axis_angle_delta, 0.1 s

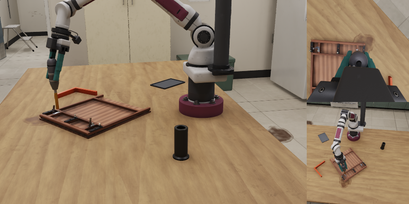R 548 -23 922, 26 22 -94, 65 -76 0, 35. Camera 360 1285 1254, -13 -94 -33, -99 14 -2

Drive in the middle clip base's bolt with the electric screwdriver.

position: 0.0 0.0 -0.2; gripper: 0.1
